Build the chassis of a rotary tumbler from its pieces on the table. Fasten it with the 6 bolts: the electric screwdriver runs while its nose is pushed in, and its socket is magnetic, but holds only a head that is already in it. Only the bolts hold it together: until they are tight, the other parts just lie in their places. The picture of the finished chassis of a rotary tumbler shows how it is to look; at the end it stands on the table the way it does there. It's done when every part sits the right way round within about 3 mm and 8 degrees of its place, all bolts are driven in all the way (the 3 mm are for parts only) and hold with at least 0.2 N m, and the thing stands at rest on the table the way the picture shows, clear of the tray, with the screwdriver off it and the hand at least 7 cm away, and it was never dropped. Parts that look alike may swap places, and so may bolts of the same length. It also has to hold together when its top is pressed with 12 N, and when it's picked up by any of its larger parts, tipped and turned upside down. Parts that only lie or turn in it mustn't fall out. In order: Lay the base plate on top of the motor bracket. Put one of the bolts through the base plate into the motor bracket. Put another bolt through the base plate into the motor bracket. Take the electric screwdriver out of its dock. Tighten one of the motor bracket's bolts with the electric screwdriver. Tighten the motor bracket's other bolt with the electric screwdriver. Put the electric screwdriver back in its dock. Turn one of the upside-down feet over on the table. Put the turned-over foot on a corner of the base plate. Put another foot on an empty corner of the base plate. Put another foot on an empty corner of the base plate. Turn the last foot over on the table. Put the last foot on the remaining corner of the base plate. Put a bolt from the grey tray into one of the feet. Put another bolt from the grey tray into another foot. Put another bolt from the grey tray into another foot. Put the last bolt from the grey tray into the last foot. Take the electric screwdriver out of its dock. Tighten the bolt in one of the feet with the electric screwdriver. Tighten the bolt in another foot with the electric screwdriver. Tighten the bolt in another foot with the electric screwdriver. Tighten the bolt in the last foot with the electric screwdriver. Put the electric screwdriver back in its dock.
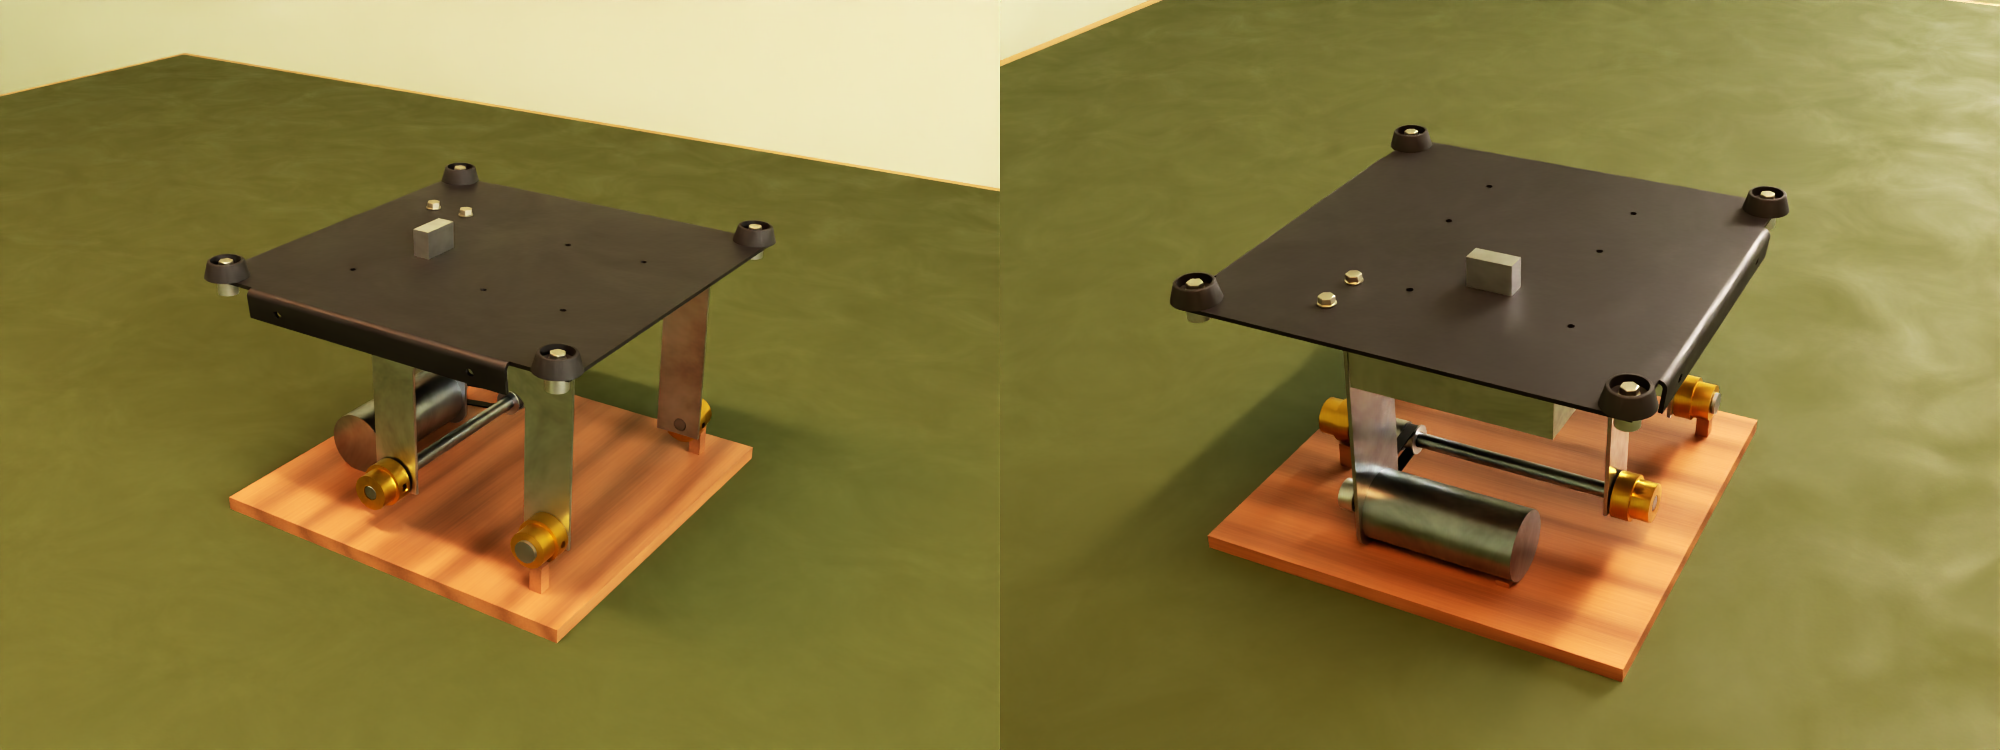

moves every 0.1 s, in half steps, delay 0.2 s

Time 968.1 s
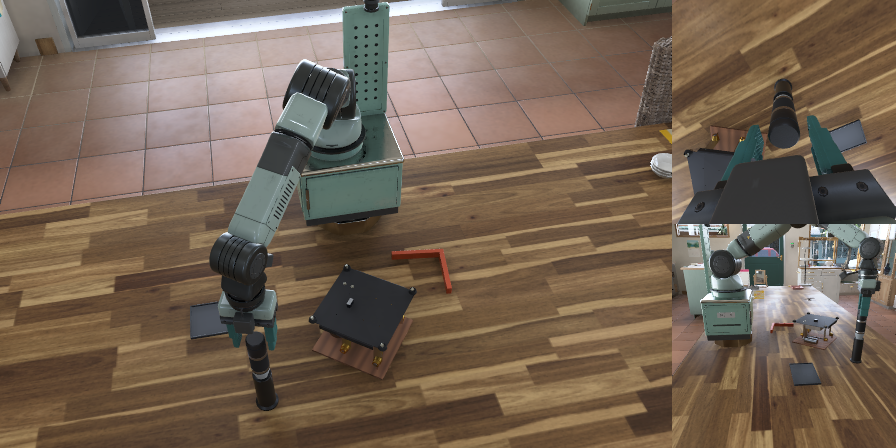C544 R454754429500600500401500512056e485660495

R500536500
R500524500
R500518500
R500512500
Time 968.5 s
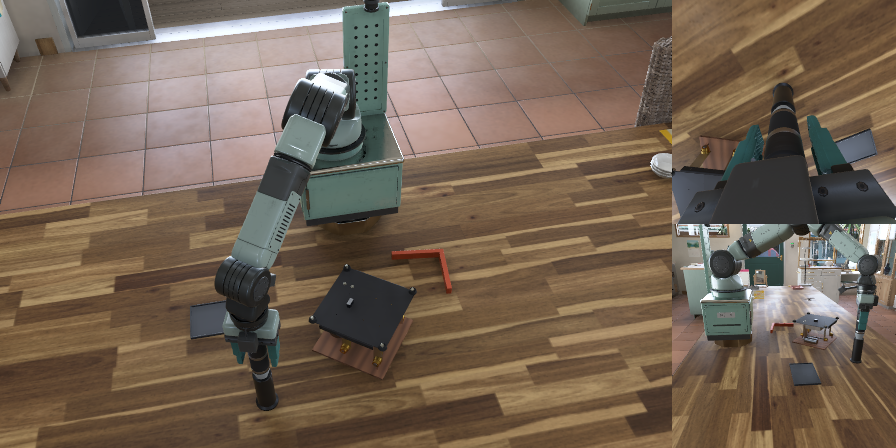C544 R454764429500600500401500512056e485664493

R500506500
R500506500
hold
R500502500
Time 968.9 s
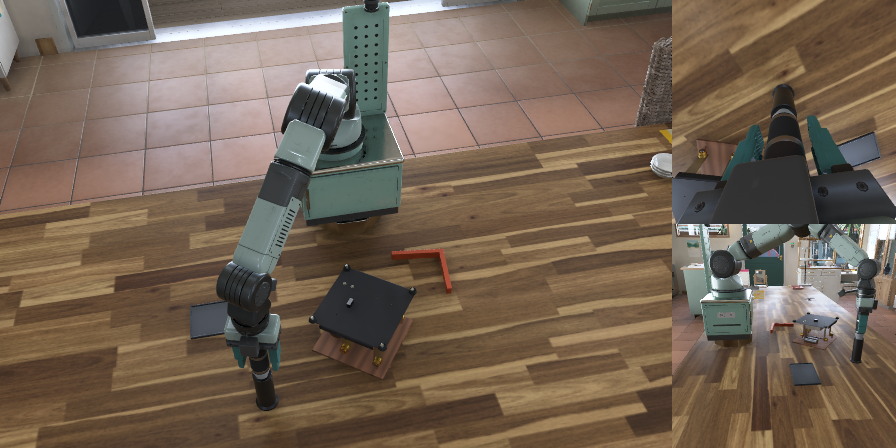C544 R454767429500600500401500512056e485665492

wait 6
R500502500500500500460
R500502500500500500460
R500502502500500500460
R498502502500500500460
R500502500500500500462
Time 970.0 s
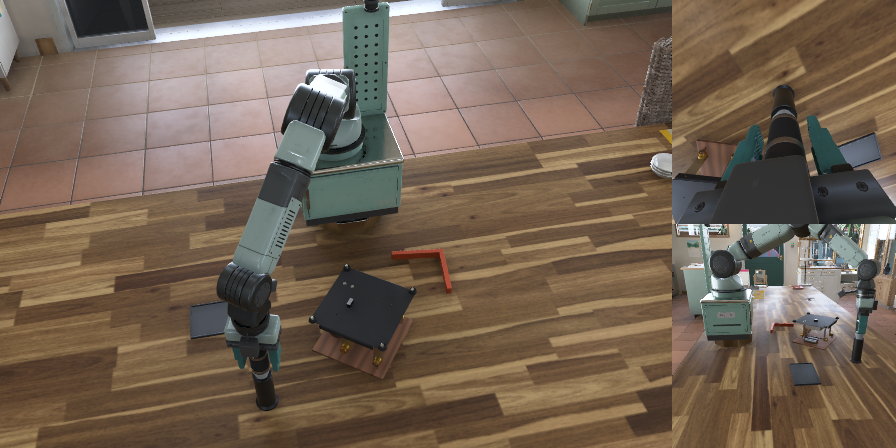C544 R454767429500600500401500512044e485665492

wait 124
R498500500
R498486502
R498466502
R500436500e513470515
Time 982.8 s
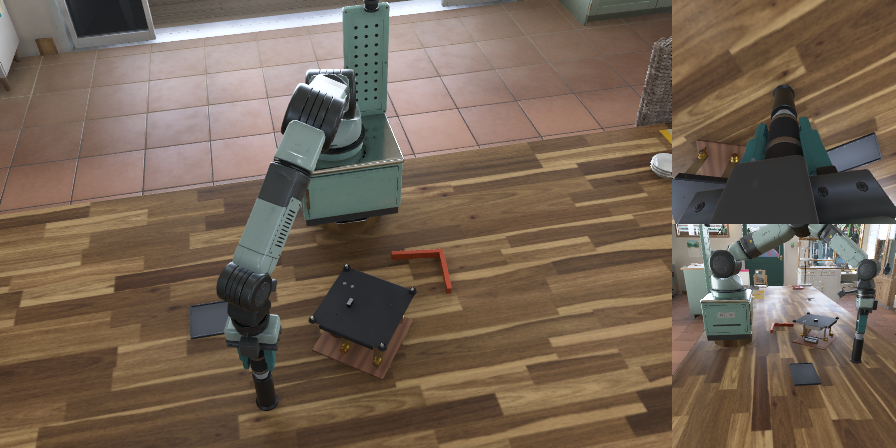C544 R454767429500600500401500512037e484664492

R500414500
R500402500
R502404502500498500500
R513410515500492500500
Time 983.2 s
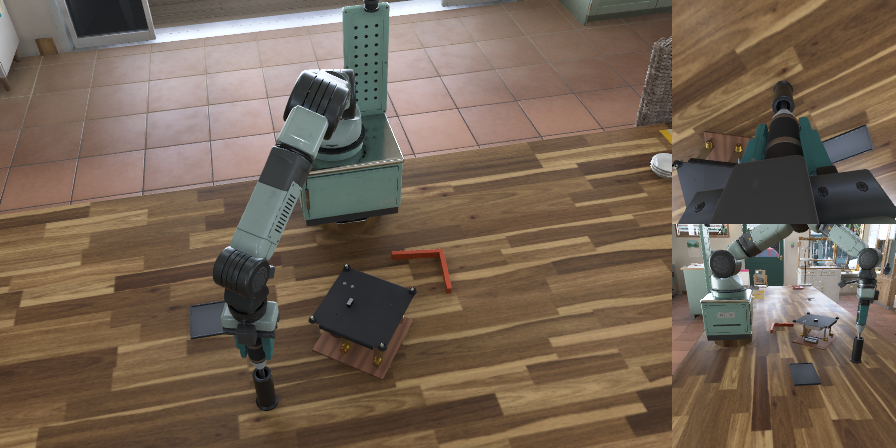C544 R454752430500600499401500512037e486657497

R525424532500484500500
R546444554500474500500
R560466571502466500500
R564478578502462500500
